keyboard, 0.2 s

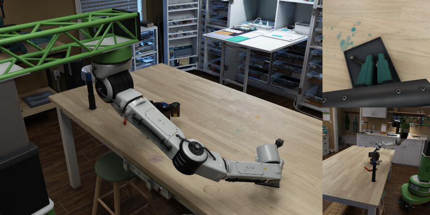R 454 874 1148, 33 75 58, 87 0 -50, 11. Base. Camera 896, -1 44 90, 100 2 0

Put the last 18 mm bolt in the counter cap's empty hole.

> x11
